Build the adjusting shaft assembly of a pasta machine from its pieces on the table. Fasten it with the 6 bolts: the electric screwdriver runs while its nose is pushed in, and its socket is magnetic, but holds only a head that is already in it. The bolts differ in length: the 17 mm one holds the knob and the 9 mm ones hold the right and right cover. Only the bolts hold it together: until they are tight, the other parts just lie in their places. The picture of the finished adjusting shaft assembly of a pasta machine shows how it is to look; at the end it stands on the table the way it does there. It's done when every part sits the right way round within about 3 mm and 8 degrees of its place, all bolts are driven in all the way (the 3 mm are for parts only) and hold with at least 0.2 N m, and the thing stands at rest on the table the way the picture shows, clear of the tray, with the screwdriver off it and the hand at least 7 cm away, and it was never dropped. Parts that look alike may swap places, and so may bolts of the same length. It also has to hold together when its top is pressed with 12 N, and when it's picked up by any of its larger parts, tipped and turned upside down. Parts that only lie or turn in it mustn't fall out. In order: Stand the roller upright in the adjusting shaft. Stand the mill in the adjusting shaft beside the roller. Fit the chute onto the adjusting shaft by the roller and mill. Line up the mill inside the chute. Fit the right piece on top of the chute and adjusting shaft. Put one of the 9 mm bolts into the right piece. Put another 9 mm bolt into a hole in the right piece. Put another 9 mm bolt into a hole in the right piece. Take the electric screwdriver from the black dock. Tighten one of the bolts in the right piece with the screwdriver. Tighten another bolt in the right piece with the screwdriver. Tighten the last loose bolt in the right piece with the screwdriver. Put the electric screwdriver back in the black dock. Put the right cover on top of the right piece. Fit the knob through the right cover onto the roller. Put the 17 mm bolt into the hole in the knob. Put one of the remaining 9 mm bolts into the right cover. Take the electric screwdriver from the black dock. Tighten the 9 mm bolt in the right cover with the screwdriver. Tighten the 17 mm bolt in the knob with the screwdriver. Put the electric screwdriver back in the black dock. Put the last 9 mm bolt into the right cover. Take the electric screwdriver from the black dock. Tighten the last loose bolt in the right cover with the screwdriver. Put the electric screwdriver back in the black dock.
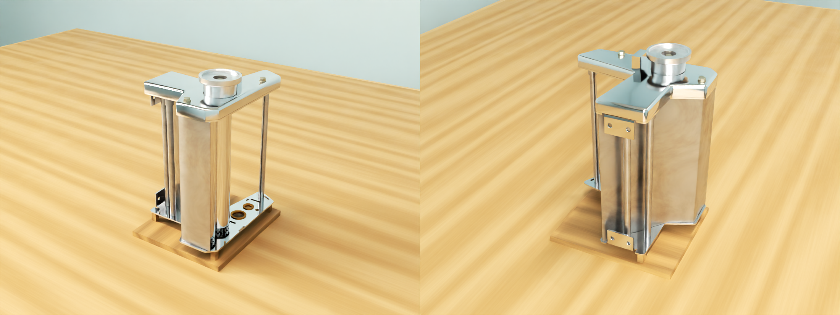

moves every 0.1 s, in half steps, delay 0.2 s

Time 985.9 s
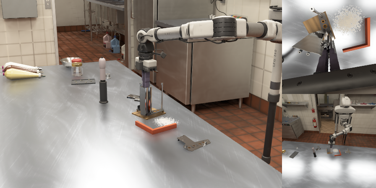C517 R504625671500600500555500417006e579551621

R500502500500462500500
R500504500500464500500
R500504500500466498500
R498504500500468498500
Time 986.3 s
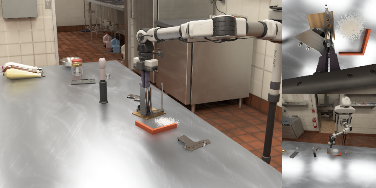C517 R504625671500600500576501435006e579551622

R498502500500472500500
R500504500500492500500
R502504500500514500500
R502504500500530500500
